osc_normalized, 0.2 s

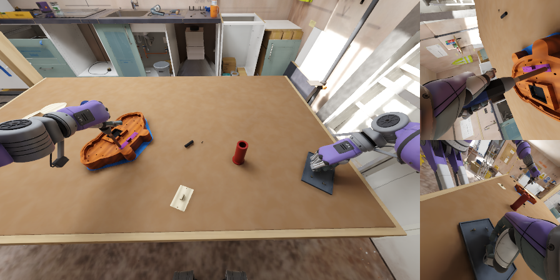R 437 -405 770, 0 0 -100, -10 100 0, 3, tips 18 34 106, 18 60 108, 6 43 74, -10 40 66. L 568 386 935, 76 53 -38, -56 83 3, 0, tips 65 -96 78, 21 -36 81, 4 -33 73, -11 -27 53. Base. Head 0 50. Camera 181 0 1247, 64 0 -77, 0 -100 0

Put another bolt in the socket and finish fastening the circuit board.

[-0.006, 0.001, -0.043, 0.000, 0.000, 0.000, 0.94, 0.000, 0.000, 0.000, 0.000, 0.000, 0.000, 0.000, 0.000, 0.000, 0.000, 0.000, 0.000, 0.000, 0.000, 0.000, 0.000, 0.000, 0.000, 1.00, 0.000, 0.000, 0.000, 0.000, 0.000, 0.000, 0.000, 0.000, 0.000, 0.000, 0.000, 0.000, 0.000, 0.000, 0.000, 0.000, 0.000]
